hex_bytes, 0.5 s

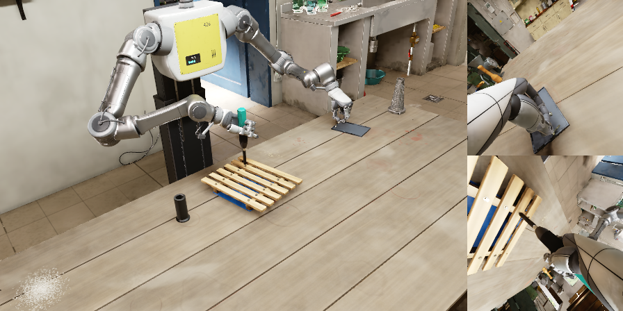R 33 688 1331, 88 25 -41, 26 48 84, 0, tips 25 83 120, 25 77 90, 6 49 77, -12 46 76. L 423 839 1703, 0 100 0, -70 0 72, 0, tips 19 -44 122, 20 -57 123, 7 -49 68, -11 -47 60. Base. Camera 876, -4 50 87, 100 7 0

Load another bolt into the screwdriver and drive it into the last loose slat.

67A74C80C82C81D817FFF8008008008008008008008008008008008009D672963B790AAB84DFFC800800800800800800800800800800800800800800800
